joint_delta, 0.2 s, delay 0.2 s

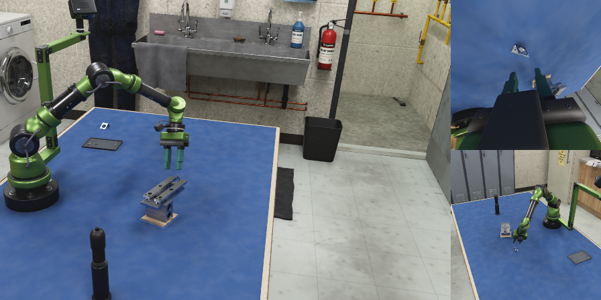R joints -29 46 11 77 -61 91 -47, 432 204 79, 7 -47 -88, 95 -25 21, 38. Camera 770 -1210 832, -10 90 -42, 99 14 6

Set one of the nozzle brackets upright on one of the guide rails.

R602462552527667385705500
